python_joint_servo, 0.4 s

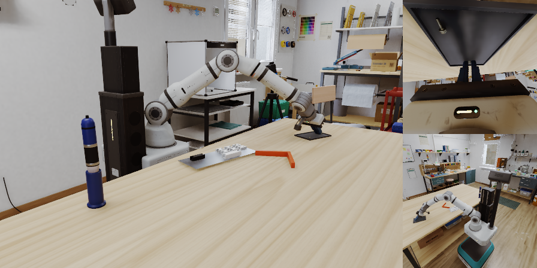R joints 60 48 76 59 38 90, 544 -596 779, 69 -15 -71, 21 98 0, 7. Torso joints 306. Base. Camera -945 -1079 1147, 75 61 -25, 63 -78 0
arm.servo_j([1.040, 0.844, 1.324, 1.022, 0.656, 1.568])
arm.gripper.move(0.007)
torso.move(0.306)
base.move(0.000, 0.000, 0.000)

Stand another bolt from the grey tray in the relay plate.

arm.servo_j([1.040, 0.838, 1.322, 1.010, 0.660, 1.581])
arm.gripper.move(0.000)
